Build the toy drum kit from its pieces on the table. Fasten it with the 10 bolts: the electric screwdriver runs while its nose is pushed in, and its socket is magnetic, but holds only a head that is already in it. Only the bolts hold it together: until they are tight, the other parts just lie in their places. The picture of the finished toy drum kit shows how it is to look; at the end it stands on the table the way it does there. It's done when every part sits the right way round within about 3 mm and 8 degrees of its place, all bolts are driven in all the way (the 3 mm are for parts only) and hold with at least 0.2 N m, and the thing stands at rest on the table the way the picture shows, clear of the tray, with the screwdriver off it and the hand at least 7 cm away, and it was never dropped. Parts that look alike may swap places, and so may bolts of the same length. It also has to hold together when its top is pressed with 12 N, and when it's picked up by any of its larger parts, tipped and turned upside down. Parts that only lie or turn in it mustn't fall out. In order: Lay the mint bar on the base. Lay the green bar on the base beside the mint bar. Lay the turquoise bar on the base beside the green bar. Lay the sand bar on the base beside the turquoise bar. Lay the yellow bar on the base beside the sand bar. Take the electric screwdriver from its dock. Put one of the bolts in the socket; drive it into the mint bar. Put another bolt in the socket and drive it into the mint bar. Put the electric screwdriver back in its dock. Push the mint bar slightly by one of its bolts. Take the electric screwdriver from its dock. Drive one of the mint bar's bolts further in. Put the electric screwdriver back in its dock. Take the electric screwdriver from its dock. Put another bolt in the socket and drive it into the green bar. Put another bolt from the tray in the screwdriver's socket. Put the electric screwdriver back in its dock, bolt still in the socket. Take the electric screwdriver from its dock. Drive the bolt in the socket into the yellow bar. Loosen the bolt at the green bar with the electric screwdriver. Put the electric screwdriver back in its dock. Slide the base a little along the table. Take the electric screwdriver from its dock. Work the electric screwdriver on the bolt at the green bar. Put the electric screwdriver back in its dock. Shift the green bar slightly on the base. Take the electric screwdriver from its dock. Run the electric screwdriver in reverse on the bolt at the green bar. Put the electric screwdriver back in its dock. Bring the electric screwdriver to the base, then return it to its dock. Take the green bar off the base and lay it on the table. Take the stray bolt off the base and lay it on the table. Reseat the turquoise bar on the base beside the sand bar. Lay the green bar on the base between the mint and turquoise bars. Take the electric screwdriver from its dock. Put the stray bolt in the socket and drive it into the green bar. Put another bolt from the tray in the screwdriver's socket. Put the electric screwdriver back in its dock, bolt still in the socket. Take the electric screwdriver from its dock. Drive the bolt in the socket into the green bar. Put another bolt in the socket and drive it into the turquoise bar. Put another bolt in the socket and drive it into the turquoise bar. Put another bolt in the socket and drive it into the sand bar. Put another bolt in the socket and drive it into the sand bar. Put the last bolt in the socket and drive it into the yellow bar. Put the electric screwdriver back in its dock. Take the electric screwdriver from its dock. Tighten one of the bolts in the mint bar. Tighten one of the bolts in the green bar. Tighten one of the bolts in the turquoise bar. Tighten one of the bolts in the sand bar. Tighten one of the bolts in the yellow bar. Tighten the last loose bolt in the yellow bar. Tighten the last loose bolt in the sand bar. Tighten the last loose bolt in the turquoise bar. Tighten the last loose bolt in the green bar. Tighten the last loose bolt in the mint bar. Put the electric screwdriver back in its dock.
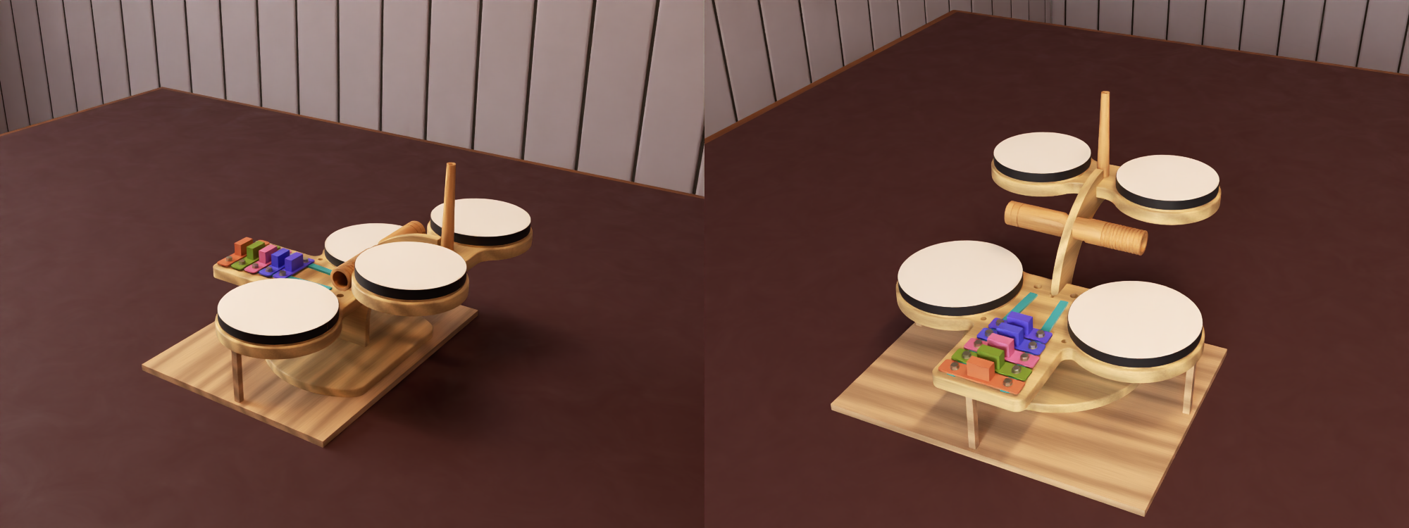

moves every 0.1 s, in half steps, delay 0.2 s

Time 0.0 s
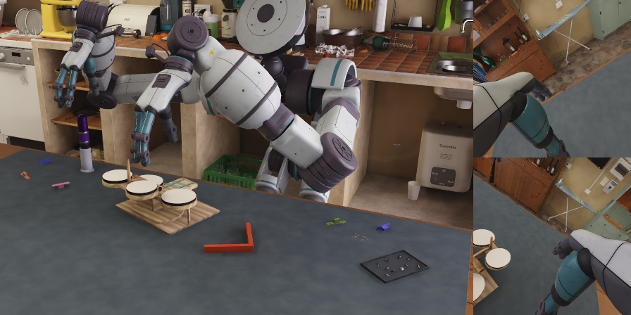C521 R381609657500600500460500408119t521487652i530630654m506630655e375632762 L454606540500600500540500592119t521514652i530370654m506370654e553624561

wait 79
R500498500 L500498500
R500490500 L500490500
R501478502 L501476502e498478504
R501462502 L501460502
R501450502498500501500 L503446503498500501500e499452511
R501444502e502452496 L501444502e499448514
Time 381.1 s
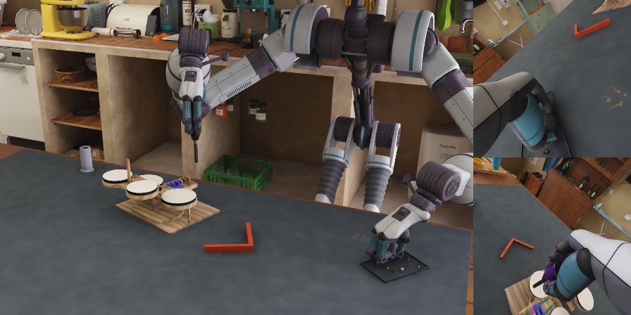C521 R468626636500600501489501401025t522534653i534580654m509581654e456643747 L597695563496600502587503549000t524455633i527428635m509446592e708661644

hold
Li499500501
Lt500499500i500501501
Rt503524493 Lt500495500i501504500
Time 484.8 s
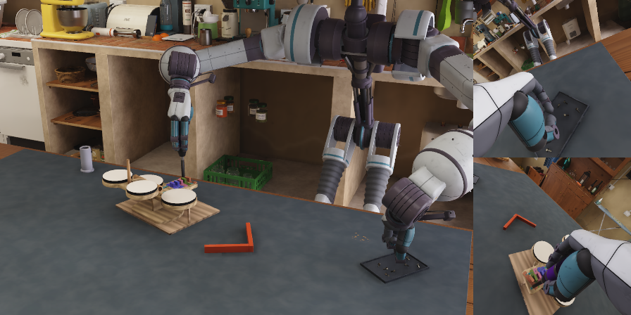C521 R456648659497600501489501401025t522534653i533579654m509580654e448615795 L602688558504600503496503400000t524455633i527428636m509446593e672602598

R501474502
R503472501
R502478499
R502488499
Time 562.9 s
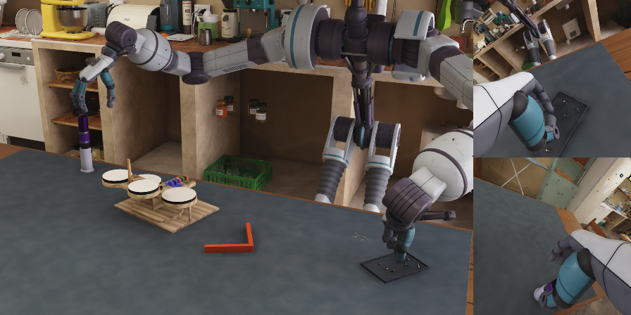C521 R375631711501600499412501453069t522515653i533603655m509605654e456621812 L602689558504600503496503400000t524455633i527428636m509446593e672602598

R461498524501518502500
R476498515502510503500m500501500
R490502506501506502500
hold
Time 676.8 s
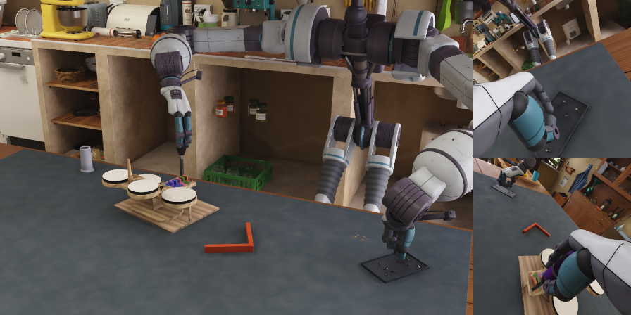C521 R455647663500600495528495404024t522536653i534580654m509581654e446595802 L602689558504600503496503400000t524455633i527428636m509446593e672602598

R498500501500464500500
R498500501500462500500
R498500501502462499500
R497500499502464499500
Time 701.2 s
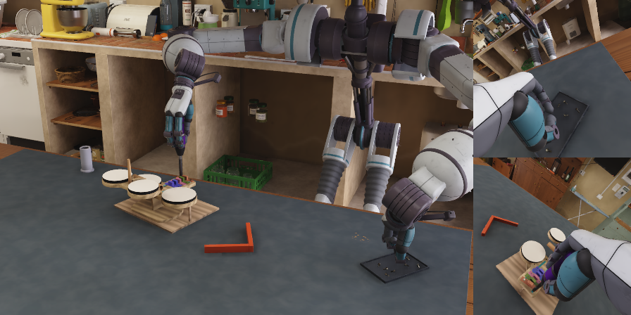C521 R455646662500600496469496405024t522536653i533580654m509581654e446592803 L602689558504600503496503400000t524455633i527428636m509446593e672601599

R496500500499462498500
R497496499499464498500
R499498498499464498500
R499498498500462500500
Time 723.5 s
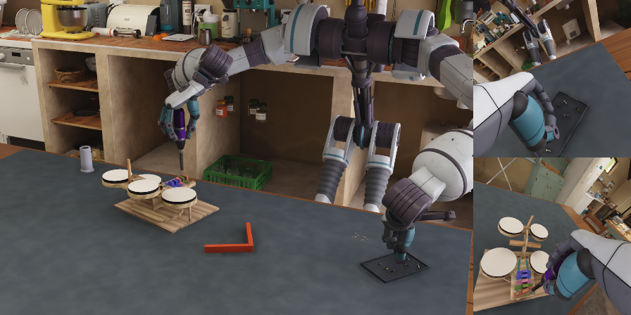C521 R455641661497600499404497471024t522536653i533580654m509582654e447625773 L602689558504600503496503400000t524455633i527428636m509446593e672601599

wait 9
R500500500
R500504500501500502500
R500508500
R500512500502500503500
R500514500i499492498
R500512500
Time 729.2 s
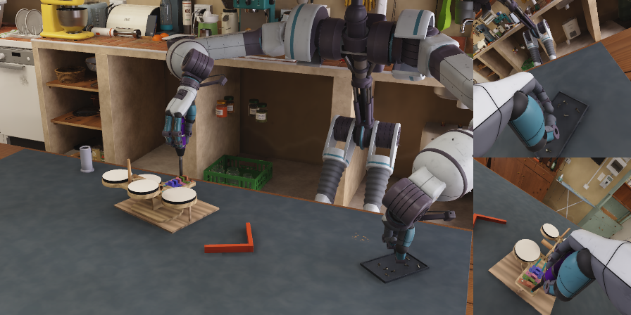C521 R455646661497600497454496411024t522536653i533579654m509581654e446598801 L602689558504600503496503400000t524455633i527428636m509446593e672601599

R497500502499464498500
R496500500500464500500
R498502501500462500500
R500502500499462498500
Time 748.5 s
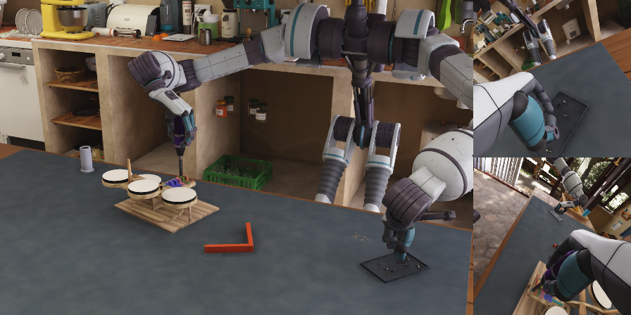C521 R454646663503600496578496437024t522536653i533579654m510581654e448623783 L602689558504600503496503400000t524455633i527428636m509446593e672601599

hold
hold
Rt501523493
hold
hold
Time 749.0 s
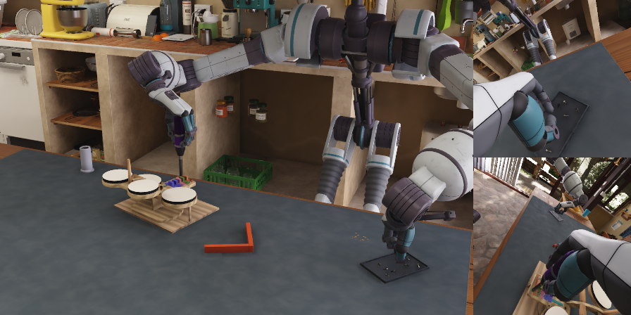C521 R454646663503600496578496437024t522536653i533579654m510581654e448623783 L602689558504600503496503400000t524455633i527428636m509446593e672601599

hold
hold
hold
hold
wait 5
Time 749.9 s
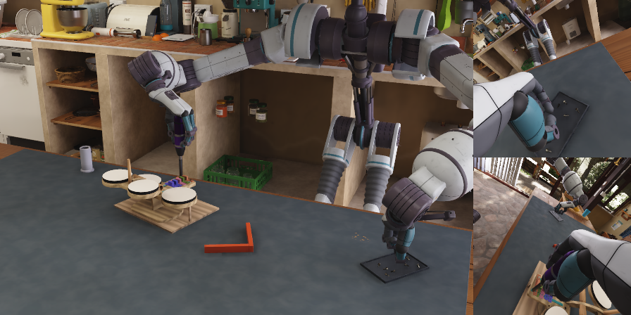C521 R454646663503600496578496437024t522536653i533579654m510581654e448623783 L602689558504600503496503400000t524455633i527428636m509446593e672601599

hold
hold
hold
hold
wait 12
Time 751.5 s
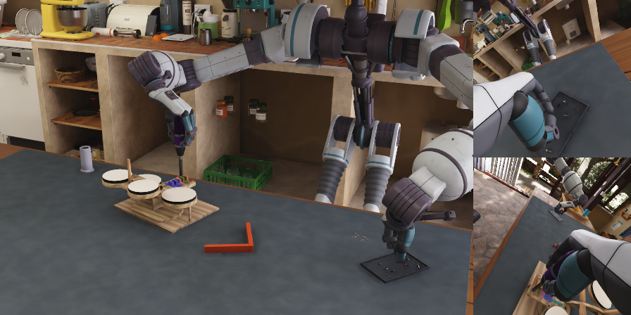C521 R454646663503600496578496437024t522536653i533579654m510581654e448623783 L602689558504600503496503400000t524455633i527428636m509446593e672601599

Rt500523493
hold
hold
hold
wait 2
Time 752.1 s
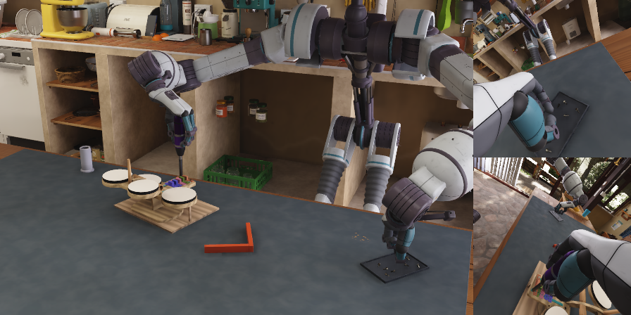C521 R454646663503600496578496437024t522536653i533579654m510581654e448623783 L602689558504600503496503400000t524455633i527428636m509446593e672601599

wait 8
Rt501523493
hold
hold
hold
hold
hold
hold
hold
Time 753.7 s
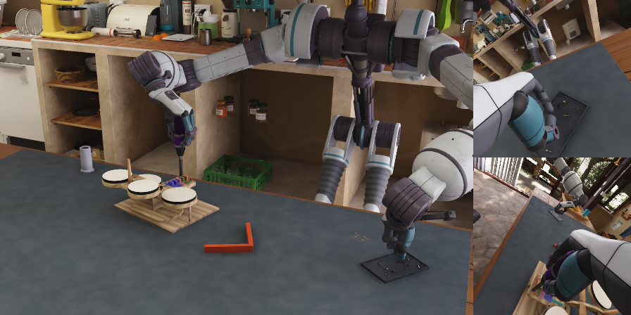C521 R454646663503600496578496437024t522536653i534579654m510581654e448623783 L602689558504600503496503400000t524455633i527428636m509446593e672601599

hold
hold
Ri499492497
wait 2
Rt501524493m499486495
Rt501525492i498491498
R500500500500502500500t501526492
R500500500500506500500m499485494
R500498500500508500500t501525492i499491497
R500496500500510500500t501524492m499486494
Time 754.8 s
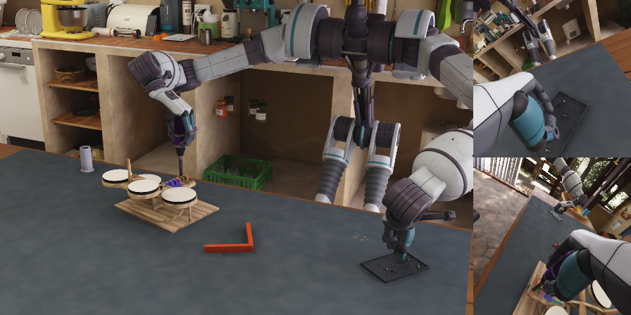C521 R454646663503600496577496436024t522536653i533579654m509582654e448623783 L602689558504600503496503400000t524455633i527428636m509446593e672601599

R500492500500510500500t501523493m499486495
R503486501500514500500i499492498
R502478499500524500500
R502474499502538499500
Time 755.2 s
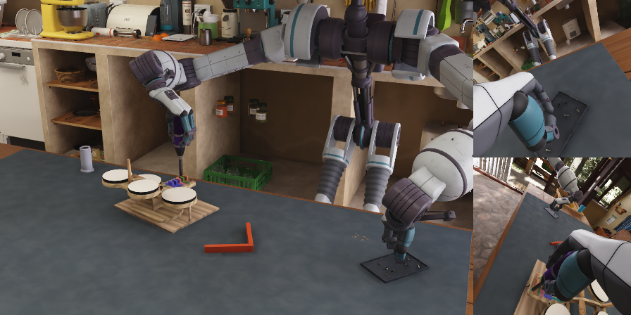C521 R454645663502600497571496430024t522536653i534579654m509581654e448621786 L602689558504600503496503400000t524455633i527428636m509446593e672601599

R502476499500550500500t501522493
R502482499500558500500
R500486500500564500500t500521494i498493498m500487495
R501490502498566501500
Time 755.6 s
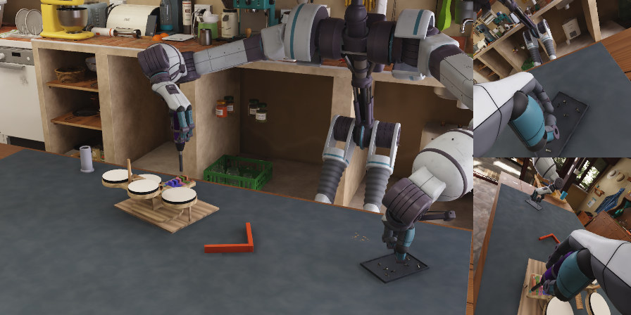C521 R454641662502600498539497408024t522536653i534579654m509582654e447614794 L602689558504600503496503400000t524455633i527428636m509446593e672601599

R503492501498564501500
R503494498498562501500m499487495
R502496496498566501500
R502498496498566501500
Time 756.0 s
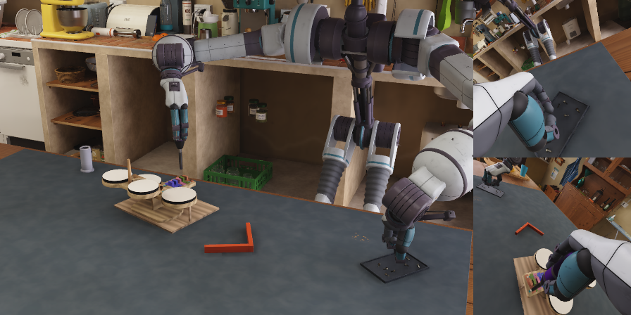C521 R454640662500600498499498400024t522536653i533579654m509582654e447603802 L602688558504600503496503400000t524455633i527428636m509446593e672601599

R502498499498564501500t501521494
R502498499498564501500
R502498499499566503500
R502498496501568502500
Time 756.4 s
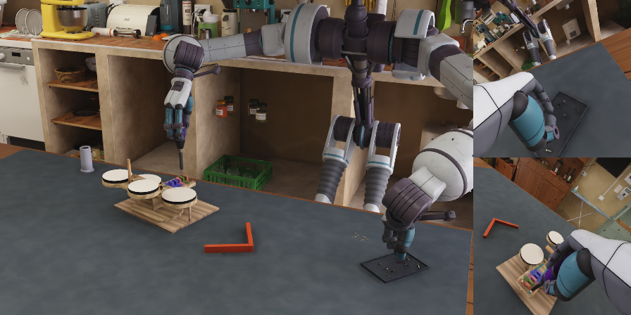C521 R455640662499600496448497414024t522536653i533579654m509582654e447607799 L602689558504600503496503400000t524455633i527428636m509446593e672601599

R502498496501566502500
R502500496501562502500
R501498497504562502500
R501498497504556502500e498534417
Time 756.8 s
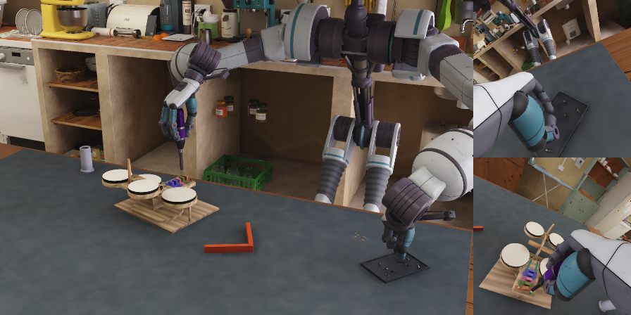C521 R455640661498600496419497442024t522536653i533579654m509582654e448622785 L602689558504600503496503400000t524455633i527428636m509446593e672601599

R501498497504540502500e490498443
R499496498502524503500e488482470
hold
R501498502502502499500
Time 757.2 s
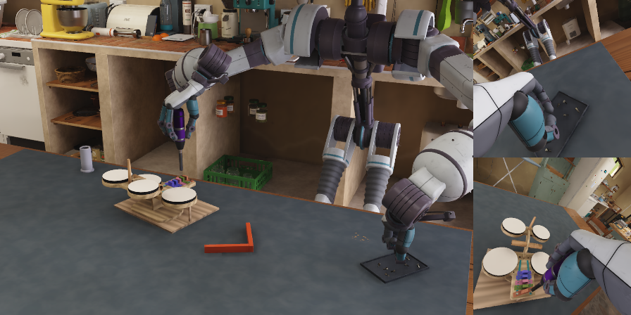C521 R454640661496600498405496470024t522536653i533579654m509582654e447625773 L602689558504600503496503400000t524455633i527428636m509446593e672601599

R501498502502500499500
hold
R502498499
Rt500521494
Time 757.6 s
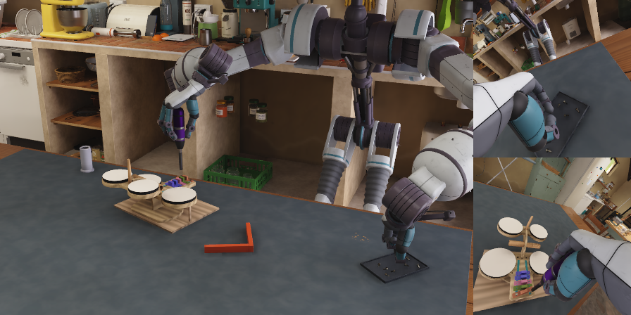C521 R454640661497600499405496470024t522536653i533579654m509582654e447625773 L602689558504600503496503400000t524455633i527428636m509446593e672601599

hold
hold
hold
hold
hold
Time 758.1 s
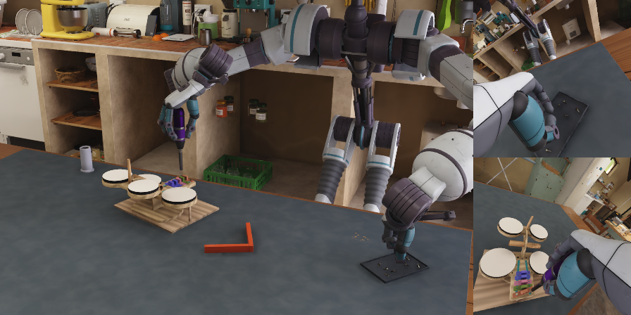C521 R455640661497600499405496470024t522536653i533579654m509582654e447625772 L602689558504600503496503400000t524455633i527428636m509446593e672601599

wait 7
R501500502e497494502
R503506501e496488505
R503510501501500502500e494484506
R500512500e494482506
R500514500501500502500
R498510501
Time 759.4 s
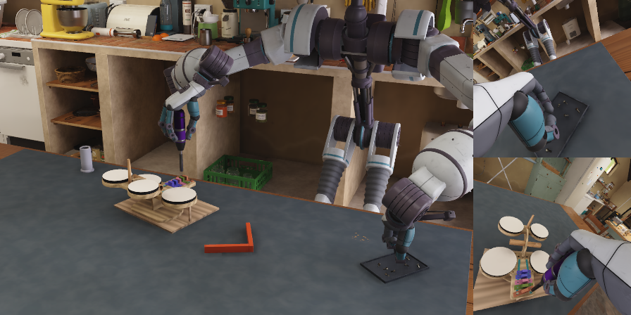C521 R455642661496600500405496470024t522536653i533579654m509582654e446622774 L602688558504600503496503400000t524455633i527428636m509446593e672602598

R500508500
R500504500
Rt500520494
hold
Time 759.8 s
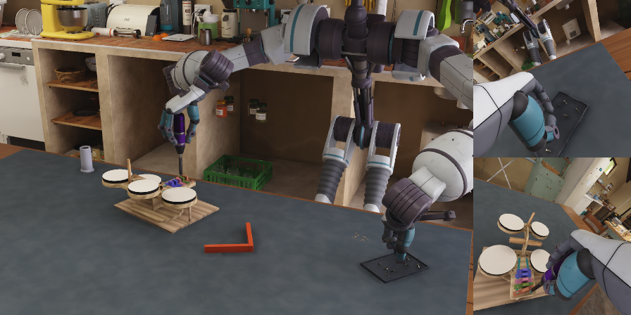C521 R455645661495600500405496470024t522536653i533579654m509582654e446622774 L602689558504600503496503400000t524455633i527428636m509446593e672602598

hold
hold
hold
Rt501521494
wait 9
Rt500520494
hold
R500500500
R500502500
hold
R500500500
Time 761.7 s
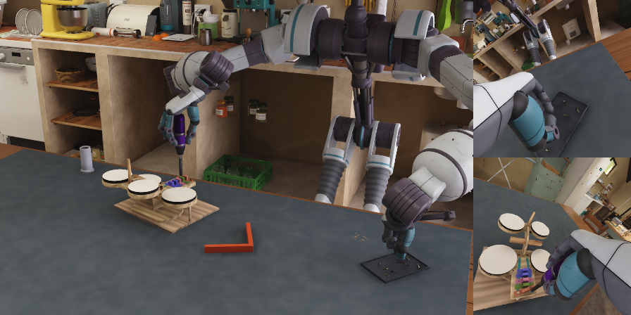C521 R455645661495600500405496470024t521536653i533579654m509582654e446622774 L602689558504600503496503400000t524455633i527428636m509446593e672602598

R500500500
R501502502
hold
R500500500500494500500t501521494
R500500500500480500500
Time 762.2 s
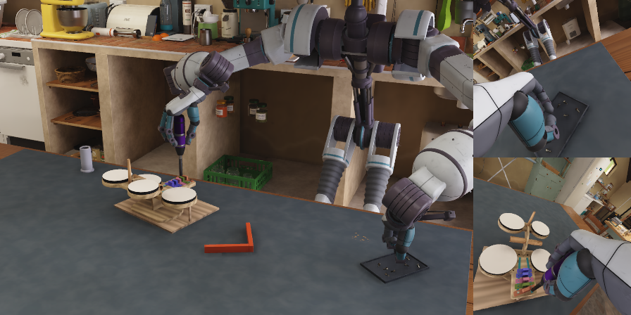C521 R455645661495600500405495470024t521536653i533579654m509582654e446622775 L602689558504600503496503400000t524455633i527428636m509446593e672602598

R501502502500468500500
R502500503500462500500
R500500504500462500500
R499500503500462500500
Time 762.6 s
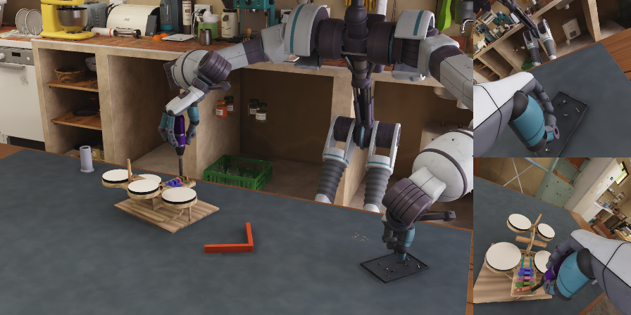C521 R455645661495600499414495449024t522536653i533579654m509582654e445617782 L602689558504600503496503400000t524455633i527428636m509446593e672602598

R498500501499462498500
R498500501499462498500
R498500501499462498500
R498500501499462498500
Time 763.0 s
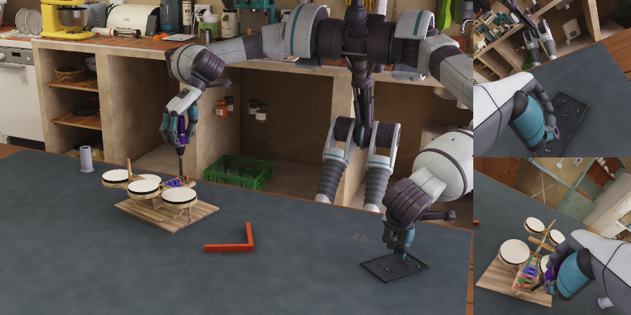C521 R455645661495600498431496428024t522536653i533579654m509582654e445608792 L602689558504600503496503400000t524455633i527428636m509446593e672602598

R501500502497462499500
R501500502497464499500
R499498503499464498500
R499496503499462498500
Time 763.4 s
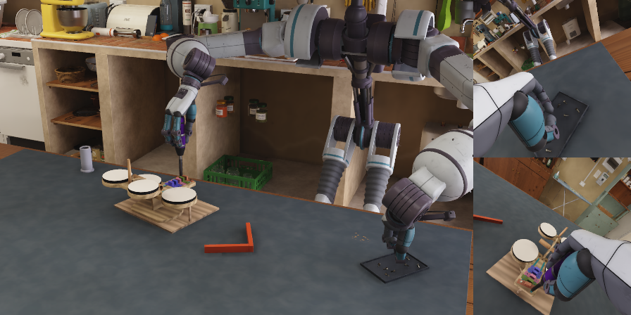C521 R455646662496600497449496414024t522536653i533579654m509582654e445598799 L602689558504600503496503400000t524455633i527428636m509446593e672602598

R499496503499462498500t500520494
R498498504500462500500
R497502502499462498500
R497502499499462498500
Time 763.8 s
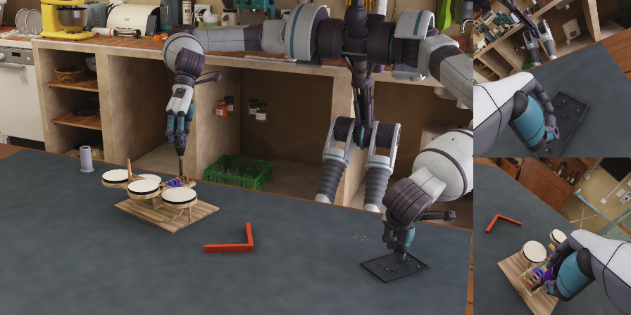C521 R455645662497600497474496403024t521536653i533579654m509582654e446590803 L602688558504600503496503400000t524455633i527428636m509446593e672602598

R496500498499464498500
R497500499499464498500
R500500500500464500500
R498498501500464500500
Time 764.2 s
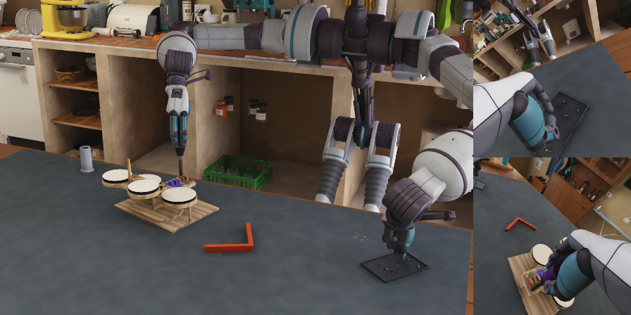C521 R455646662499600496501496400024t521536653i533579654m509582654e446589804 L602689558504600503496503400000t524455633i527428636m509446593e672602598

R498500501499462498500t501521494
R498500501499462498500
R498500501500464500500
R498500501500464500500
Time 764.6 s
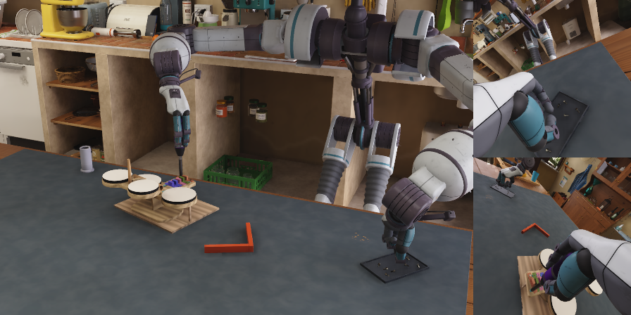C521 R454646662500600495531495405024t521536653i533579654m509582654e445592802 L602689558504600503496503400000t524455633i527428636m509446593e672602598

R498500501502462499500
R499500498502462499500
R499500498502464499500
R498500501500464500500
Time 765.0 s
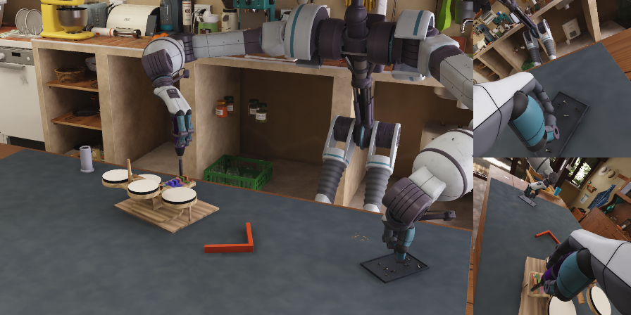C521 R454646662501600495553495415024t521536653i533579654m509582654e445601797 L602689558504600503496503400000t524455633i527428636m509446593e672602598

R498500501501464502500
R500500500503462501500
R499500498502470499500
R499500498502484499500t502520494
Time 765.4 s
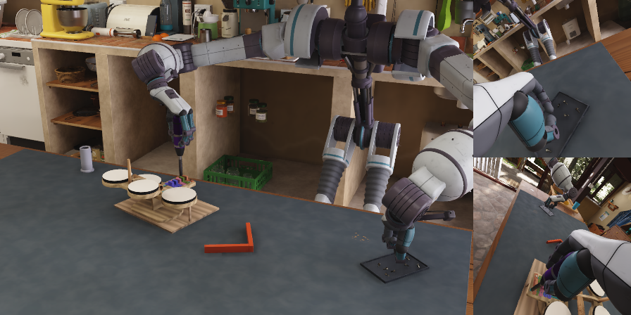C521 R454646662503600495575495435024t521536653i533579654m509582654e445610789 L602688558504600503496503400000t524455633i527428636m509446593e672602598

Rm500486494
hold
hold
R500502500t501521494
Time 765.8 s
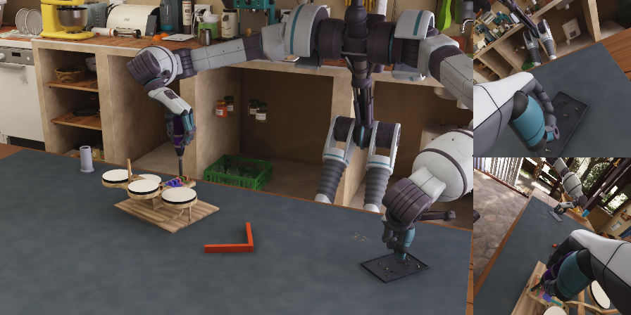C521 R454646662503600496578495438024t522536653i533579654m509581654e444612786 L602689558504600503496503400000t524455633i527428636m509446593e672602598

hold
Re523586476
hold
hold
hold
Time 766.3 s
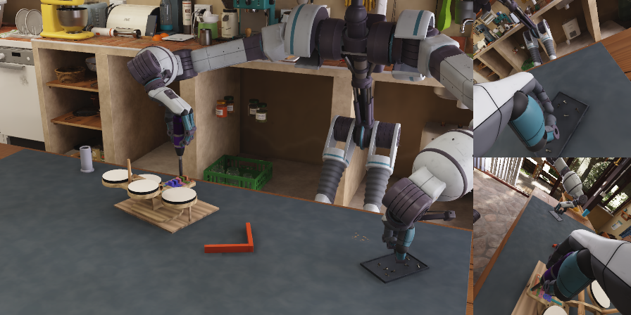C521 R454646662503600496578495438024t522536653i533579654m509581654e447623783 L602689558504600503497503400000t524455633i527428636m509446593e672602599

hold
hold
hold
hold
